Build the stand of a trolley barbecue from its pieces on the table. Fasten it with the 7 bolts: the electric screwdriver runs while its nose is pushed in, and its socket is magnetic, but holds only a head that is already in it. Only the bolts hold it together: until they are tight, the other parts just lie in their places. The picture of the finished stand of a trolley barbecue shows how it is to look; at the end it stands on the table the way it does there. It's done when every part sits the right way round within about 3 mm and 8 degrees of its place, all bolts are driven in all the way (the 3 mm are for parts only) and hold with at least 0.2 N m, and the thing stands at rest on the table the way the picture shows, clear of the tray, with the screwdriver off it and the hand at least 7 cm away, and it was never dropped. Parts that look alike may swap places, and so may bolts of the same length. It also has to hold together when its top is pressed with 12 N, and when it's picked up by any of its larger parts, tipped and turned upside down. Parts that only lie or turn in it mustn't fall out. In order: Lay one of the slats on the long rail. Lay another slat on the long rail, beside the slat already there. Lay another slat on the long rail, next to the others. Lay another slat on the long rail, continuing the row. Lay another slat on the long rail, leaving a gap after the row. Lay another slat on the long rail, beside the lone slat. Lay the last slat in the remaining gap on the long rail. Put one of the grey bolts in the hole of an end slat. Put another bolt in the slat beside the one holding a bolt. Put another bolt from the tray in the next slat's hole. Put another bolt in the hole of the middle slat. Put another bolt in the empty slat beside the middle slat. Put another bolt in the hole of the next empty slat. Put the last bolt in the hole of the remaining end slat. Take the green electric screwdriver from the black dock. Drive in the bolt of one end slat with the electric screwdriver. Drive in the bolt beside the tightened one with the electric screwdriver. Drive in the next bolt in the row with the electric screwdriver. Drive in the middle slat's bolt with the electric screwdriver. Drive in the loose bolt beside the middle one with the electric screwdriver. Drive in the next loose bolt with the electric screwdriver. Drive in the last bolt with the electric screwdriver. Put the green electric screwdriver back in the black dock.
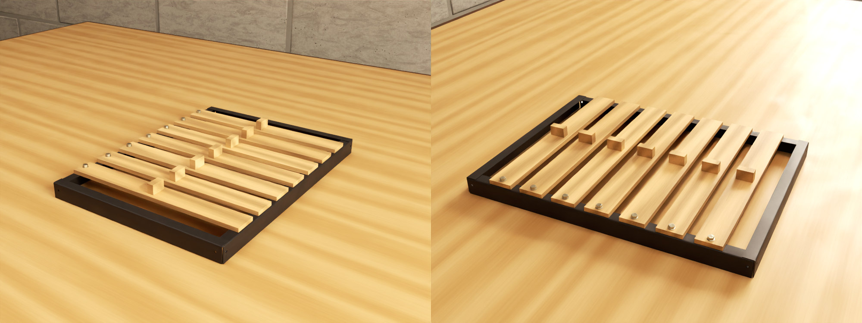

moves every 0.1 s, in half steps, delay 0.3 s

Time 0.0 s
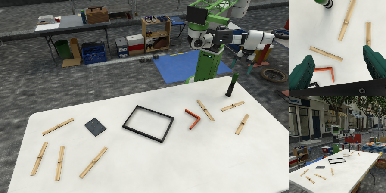C543 R655675499500600500577500437094e685652567

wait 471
R500498500
R500492500
R500482500
R500472500e500470500
R500462500e500458503
R499454502e500450503
R499450502e500448500
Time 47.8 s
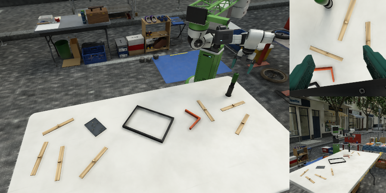C543 R655673499500600500577500437094e685651567

R500440500e500440500
R500434500e500434500
R500430500e500430500
R500426500e500426500
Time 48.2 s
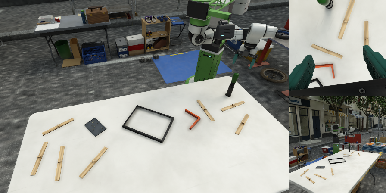C543 R655664499500600500577500437094e685641567

R500424500e500424500
R500424500e503424500
R500426500e503426500
R500428500e506428499
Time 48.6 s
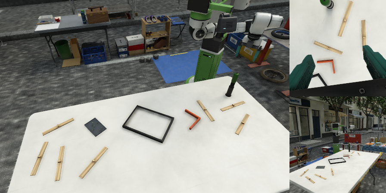C543 R655649499500600500577500437094e685626567

R499432502e506432499
R500438503e507438498
R502446501e508444499
R500454500e508452499
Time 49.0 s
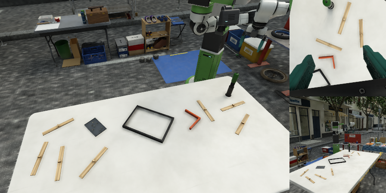C543 R655633499500600500577500437094e684610567

R500464500e510460498
R500474500e510470498
R500482500
hold
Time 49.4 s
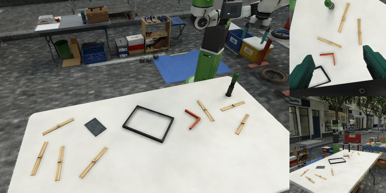C543 R655621499500600500578500437094e684599568

hold
hold
hold
hold
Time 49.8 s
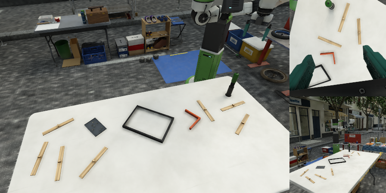C543 R655618499500600500577500437094e685595567

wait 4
B500499502
B502496508
B504491518
B505486528
B507481537
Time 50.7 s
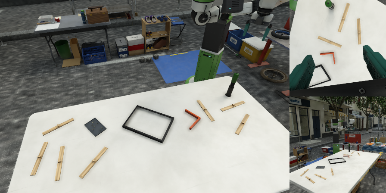C543 R655617499500600500578500437094e685595568

B510477546
B512473555
B513470562
B515467568
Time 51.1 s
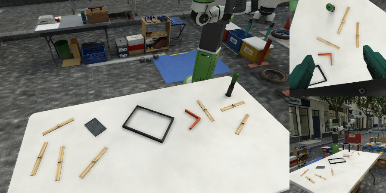C543 R660617503500600500583500444094e684595573

B516464573
B517462576
B517462578
B518462579
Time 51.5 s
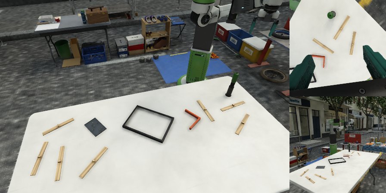C543 R670617511500600500592500460094e680595585

B518461578
B517462576
B516464573
B515467569
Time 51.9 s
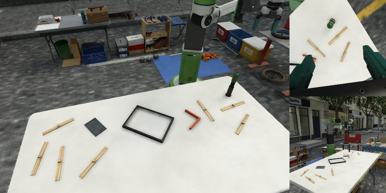C543 R681617525500600500598500483094e673595598

B513470563
B511473555
B510476547
B508480539
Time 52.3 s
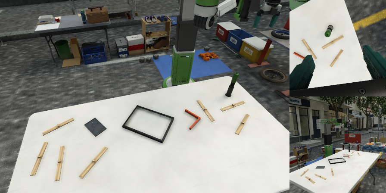C543 R687617539500600500600500505094e663595609

B506485529
B504491519
B502496509
hold
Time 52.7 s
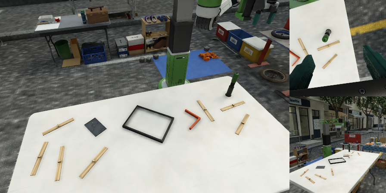C543 R689617549500600500598500520094e656595615

hold
hold
hold
hold
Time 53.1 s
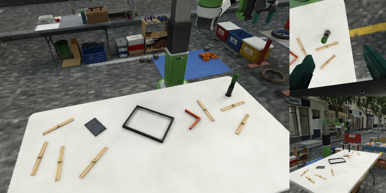C543 R690617552500600500597500523094e654595617

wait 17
R500500500500500500460
R498504496500504500460
R496510489500508500460e497492500
R494526476500516500500e496480499
R491542464500526500500e497474497
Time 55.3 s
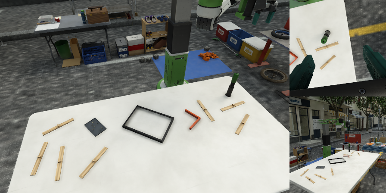C543 R690617552500600500597500523094e654595616

R490558450500536500460e502470491
R489570441500542500460e510468485
R488574436498546499460e526490475
R488574433497548500462
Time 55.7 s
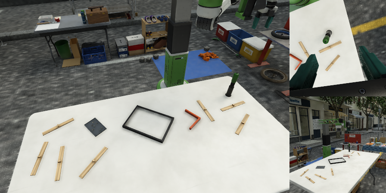C543 R689624546500600500600500508075e654592616

R487578432499548502500e550544461
R487580432500548500500
R485580433498548499500
R486578436498548499500e546546455
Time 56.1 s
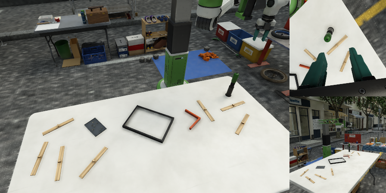C543 R686640532499600500597501474040e659590611

R484578438498546499500
R484576435500546500500
R485576433500546500500
R487572434500548500500
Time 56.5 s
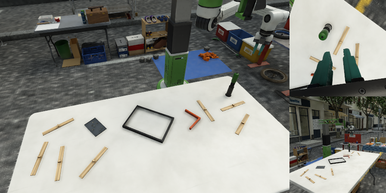C543 R683657518500600500582500442024e670601601

R487574434498548499500
R485578433498546499500
R487578432500546500500
R485576433500548500500
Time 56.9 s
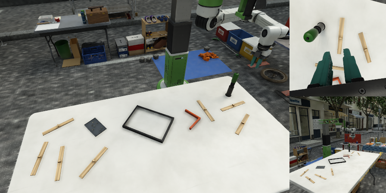C543 R680674504499600500557501418024e678611588

R487576434498548499500
R488576436498546499500
R491576435500546500500
R488576436500546500500
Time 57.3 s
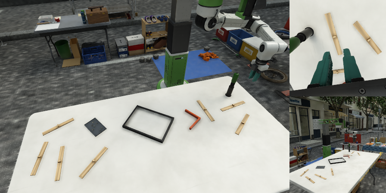C543 R677691490499600500525501403024e683621573

R487578434498548499500
R485578433497548500500
R485576433497546500500
R483576436498546499500
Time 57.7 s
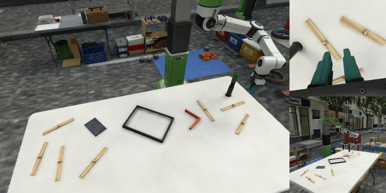C543 R674708476500600501490501400024e685630557

R481576438500546500500
R485576440500544500500e482532425
R490564450498536499500
R492548462498528499500
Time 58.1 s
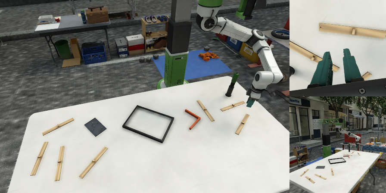C543 R671725462500600500457500410024e683639541

R497532479498516499500
R499522492
R501510498
hold
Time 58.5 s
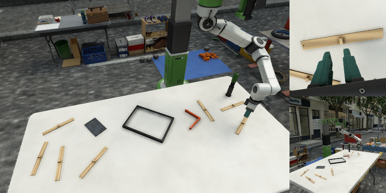C543 R669737452500600501436500423024e679645528

R500500500
hold
hold
hold
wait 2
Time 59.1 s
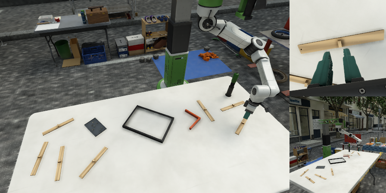C543 R669740452500600500435500424024e678647526

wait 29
R500500500
R498510499
R498522496
R498536496
R497544495
R495546496
R497540500
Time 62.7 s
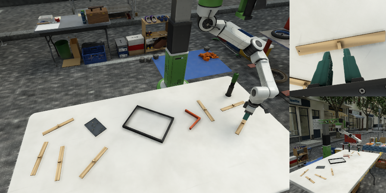C543 R668743451500600500435500424024e677648525

R500530500
R500520500
R500514500
R500512500
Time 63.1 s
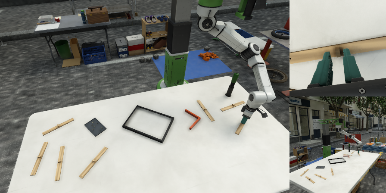C543 R668751451500600500435500424024e674653523

hold
hold
R500500500
R500500500500500500476
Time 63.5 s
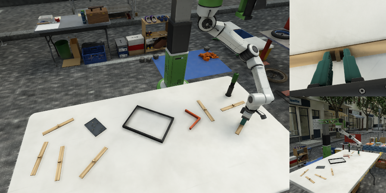C543 R668755451500600500435500424024e672655522

hold
hold
hold
hold
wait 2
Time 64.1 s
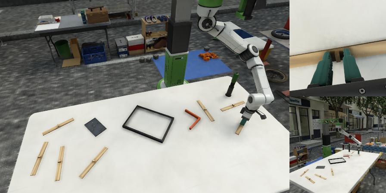C543 R668755450500600500435500424024e672656522

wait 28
R500496500
R500488500
R497474500e513482503
R486454498
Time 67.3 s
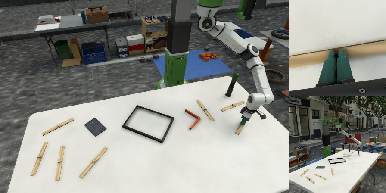C543 R668755450500600500435500424007e672656522

R470440499
R442444498500498500500
R416456498502494501500
R402472496502494501500e497496479
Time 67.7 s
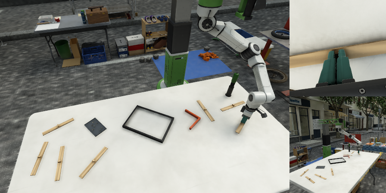C543 R667750450500600500435500424007e674652523

R399484494500496500500
R396494494500496500500
R396498494500494500500
R396496494500494500500
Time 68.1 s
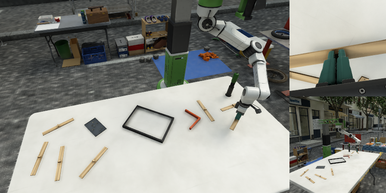C543 R651740450500600500438500422007e676649522

R394494493500494500500
R394496493
R394498493500496500500e460520448
R393498494500494503500
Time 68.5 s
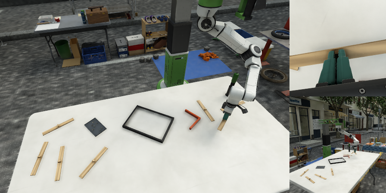C543 R629739449500600500441500420007e671653514

R393498497499494502500
R392498496500494500500
R391498493500496500500
R393500491500496500500
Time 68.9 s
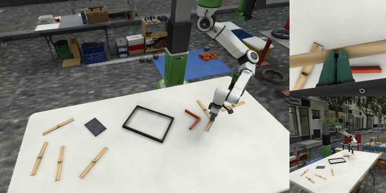C543 R606739447500600500444500417007e663658504

R396500494500494500500
R397500495500494500500
R396500494499494502500e427512453
R397498492
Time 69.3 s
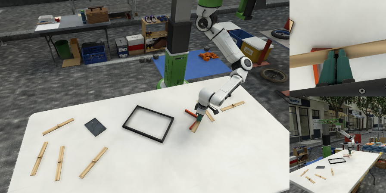C543 R583739446500600500447500415007e649663493

R396496494500496500500
R396496494500494500500
R394496493499494502500
R393498494499494502500
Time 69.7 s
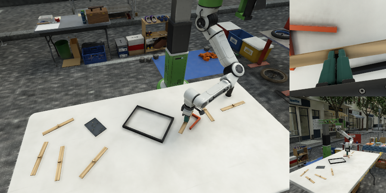C543 R561739445500600500450500413007e634666483

R396504497
R414518497497496500500
R436532496497496500500
R463534498e457500498
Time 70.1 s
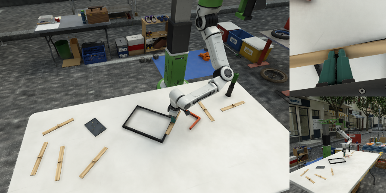C543 R539738443500600501454501411007e614667475

R486530498
R500522497
R501518498
R501510498
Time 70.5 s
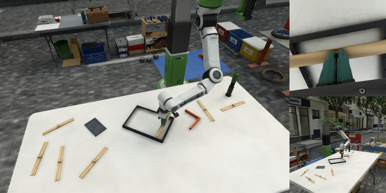C543 R524744443500600500456500410007e599667473

hold
hold
hold
hold
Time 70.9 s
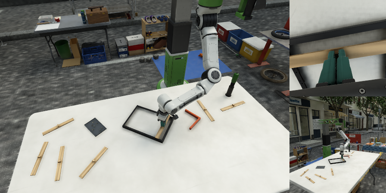C543 R524748443500600500456500410007e598668474

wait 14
R499502502
R500506503501500498500
R502508501
R500506500
R500504500
hold
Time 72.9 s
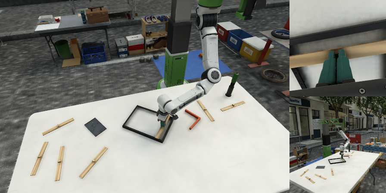C543 R524749443500600500456500410007e598668474

R500502500
R500502500
R500504500
R500504500
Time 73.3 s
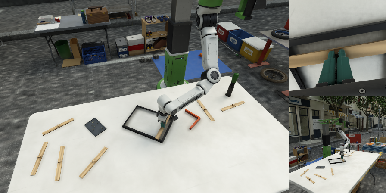C543 R524750443500600500456500410007e597668474

R499504502
R499504502
R500500500
hold
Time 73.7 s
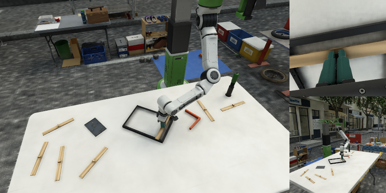C543 R524751443500600500456500410007e597669475

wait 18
R499500502500500500517
hold
hold
hold
hold
hold
hold
hold
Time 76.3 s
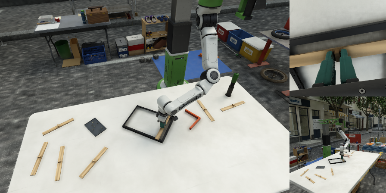C543 R524751443500600500456500410019e597669475

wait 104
R500496500
R500486500500498500500
R506474502500490500500
R519462511499474502500
R534462518500456500500
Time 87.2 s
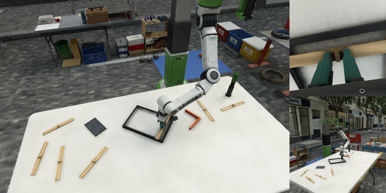C543 R524750443500600500456500410024e597669475

R548472524500440500500
R555484528500430500500
R557494529500426500500
R555500528501426498500e546532548
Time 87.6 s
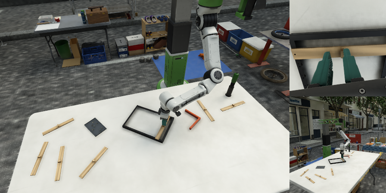C543 R528744445500600500473500404024e603669476

R555500528501428498500
R558500527500428500500
R558500527500426500500
R558500527501426498500
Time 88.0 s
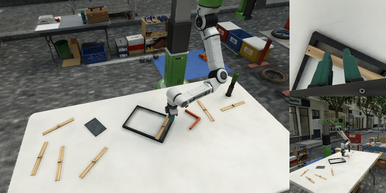C543 R540742451500600500526500403024e615677486

R557500529501426498500
R557500529500426500500e524528574
R557500529500428500500
R557500529501428498500
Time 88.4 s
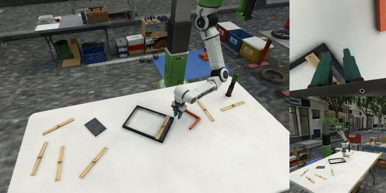C543 R550742456500600500567500426024e623684500

R554500529501426498500
R554500529501426498500
R557500529500426500500
R557500529500428500500
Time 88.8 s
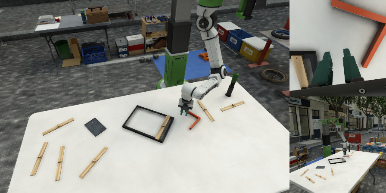C543 R562742462499600499596500471024e627690517

R557500529503428500500
R557502529503426500500
R559500529500426500500
R559498529500426500500
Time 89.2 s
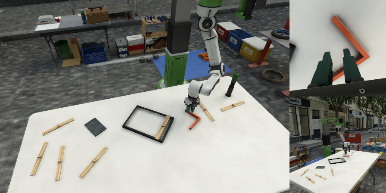C543 R576742468499600499595501532024e631693531

R558498527503426500500
R555500528503428500500
R555500530500428500500
R555498530500426500500e497496560
